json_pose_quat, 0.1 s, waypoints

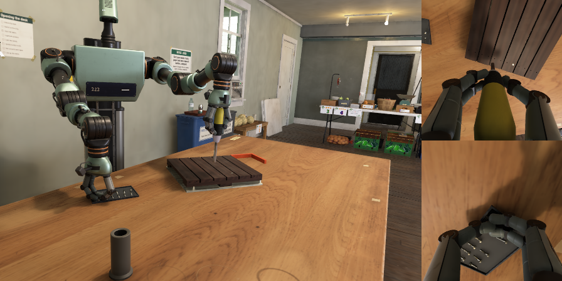R 666 -149 763, 0 0 -100, -75 -66 0, 0, tips 0 -3 127, 12 4 130, -12 2 129. L 689 256 977, -3 -4 -100, -14 99 -4, 23, tips 0 25 145, 12 -13 146, -12 -17 146. Base. Camera 1604 -287 1168, -85 48 -21, 48 87 5
{"right": {"position": [0.666, -0.149, 0.763], "rotation": [0.001, 0.910, -0.415, 0.000], "gripper": 0.000, "thumb": [0.000, -0.003, 0.127], "index": [0.012, 0.004, 0.130], "middle": [-0.012, 0.002, 0.129]}, "left": {"position": [0.689, 0.256, 0.977], "rotation": [0.017, 0.069, -0.997, 0.021], "gripper": 0.023, "thumb": [0.000, 0.025, 0.145], "index": [0.012, -0.013, 0.146], "middle": [-0.012, -0.017, 0.146]}, "base": [0.000, 0.000, 0.000]}

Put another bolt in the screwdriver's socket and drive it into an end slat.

{"right": {"position": [0.665, -0.149, 0.769], "rotation": [0.001, 0.909, -0.417, 0.000], "thumb": [0.000, 0.003, 0.123], "index": [0.012, -0.004, 0.126], "middle": [-0.012, -0.004, 0.126]}, "left": {"position": [0.689, 0.255, 0.978], "rotation": [0.009, 0.069, -0.997, 0.021], "gripper": 0.009, "thumb": [0.000, 0.002, 0.137], "index": [0.012, 0.002, 0.139], "middle": [-0.012, 0.000, 0.139]}, "base": [0.000, 0.000, -0.002]}
